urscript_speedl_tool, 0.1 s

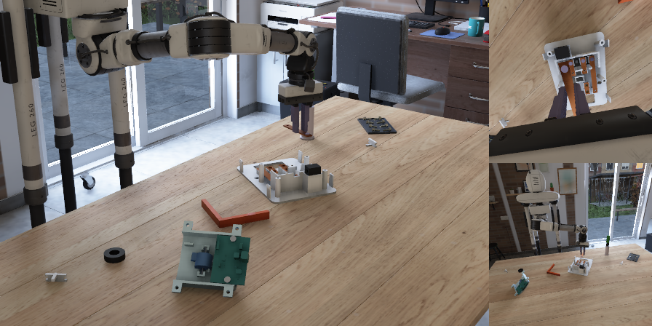R 148 617 1784, 1 100 -4, -91 -1 -41, 15. Base. Camera 779, 0 37 93, 100 0 0

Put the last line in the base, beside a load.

speedl(in_tool([-0.037, -0.052, 0.097, 0.03, -0.01, 0.06]), a=5)
rq_move(255)
set_base([0.000, 0.000, 0.00])
